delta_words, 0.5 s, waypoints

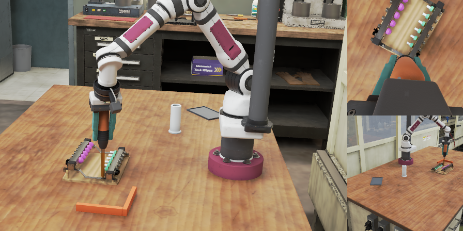R -173 508 1326, -10 95 29, 95 0 33, 32. Camera 652, 1 31 95, 100 -5 0

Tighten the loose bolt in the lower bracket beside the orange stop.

R up 12 ccw 1 close 32
